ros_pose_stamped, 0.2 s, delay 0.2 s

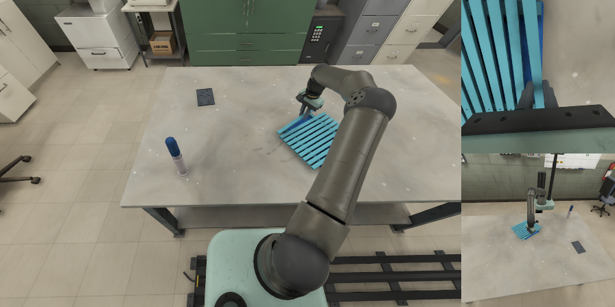R 677 -232 43, 2 -2 -100, 80 60 0, 16. Base. Camera 5 149 672, 57 -1 -82, -2 -100 0
pose: {position: {x: 0.6768, y: -0.2317, z: 0.0432}, orientation: {x: 0.449, y: 0.893, z: -0.004, w: 0.011}}
gripper: {position: 0.0164}
base: {forward: 0.0000, left: 0.0000, turn_left: 0.000}

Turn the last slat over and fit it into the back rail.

pose: {position: {x: 0.6758, y: -0.2324, z: 0.0299}, orientation: {x: 0.449, y: 0.893, z: -0.007, w: 0.016}}
gripper: {position: 0.0004}
